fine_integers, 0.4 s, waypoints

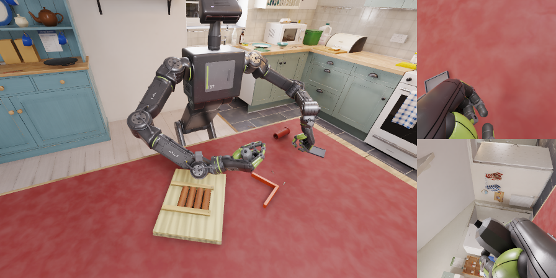R 559 -93 296, -17 82 54, 96 26 -10, 0, tips 16 49 120, 17 60 122, 6 43 78, -10 38 74, -22 35 71. L 435 293 61, -31 -35 -88, -63 -63 47, 2, tips 18 -34 106, 18 -60 108, 7 -43 74, -10 -40 66, -22 -39 59. Base. Camera 946 -477 681, -72 37 -58, 43 90 3
55917,-9276,29601,-7176,-7793,-11384,0,1606,4884,11963,1736,6017,12217,576,4300,7801,-963,3770,7419,-2209,3543,7054,43461,29328,6139,24744,-10144,-2195,246,1769,-3427,10616,1814,-6013,10757,664,-4333,7365,-977,-4046,6595,-2165,-3948,5904,0,0,0

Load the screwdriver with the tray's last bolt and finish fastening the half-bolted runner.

55905,-9246,29676,-7205,-7822,-11376,40,1686,5539,11713,1712,5705,12139,591,4208,7301,-984,4028,6628,-2068,3906,5985,40860,38012,5209,29313,-6024,-838,236,1770,-3437,10616,1840,-6060,10743,661,-4342,7385,-978,-4051,6582,-2151,-3943,5926,2,3,0
